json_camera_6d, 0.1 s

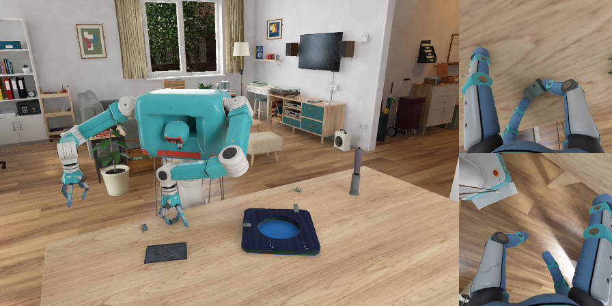R -662 192 1360, 2 95 32, -99 7 -15, 37, tips 0 -25 123, 96 0 109, 0 26 123, -94 0 111. L -241 284 1339, 5 95 29, -66 25 -71, 32, tips 0 23 123, 87 0 116, 0 -23 123, -87 0 115. Base. Camera 703, -2 -95 -32
{"right": {"position": [-0.662, 0.192, 1.360], "rotation": [0.161, 0.315, -0.935, -0.987, 0.069, -0.146], "gripper": 0.037, "thumb": [0.000, -0.025, 0.123], "index": [0.096, 0.000, 0.109], "middle": [0.000, 0.026, 0.123], "ring": [-0.094, 0.000, 0.111]}, "left": {"position": [-0.241, 0.284, 1.339], "rotation": [0.752, 0.157, -0.640, -0.657, 0.253, -0.710], "gripper": 0.032, "thumb": [0.000, 0.023, 0.123], "index": [0.087, 0.000, 0.116], "middle": [0.000, -0.023, 0.123], "ring": [-0.087, 0.000, 0.115]}, "base": [0.000, 0.000, 0.000]}

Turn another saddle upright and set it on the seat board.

{"right": {"position": [-0.662, 0.192, 1.360], "rotation": [0.161, 0.315, -0.935, -0.987, 0.069, -0.146], "gripper": 0.038, "thumb": [0.000, -0.025, 0.123], "index": [0.096, 0.000, 0.109], "middle": [0.000, 0.025, 0.123], "ring": [-0.096, 0.000, 0.108]}, "left": {"position": [-0.241, 0.284, 1.338], "rotation": [0.752, 0.155, -0.640, -0.657, 0.254, -0.710], "gripper": 0.042, "thumb": [0.000, 0.030, 0.123], "index": [0.088, 0.000, 0.115], "middle": [0.000, -0.029, 0.123], "ring": [-0.088, 0.000, 0.115]}, "base": [0.000, 0.000, 0.001]}
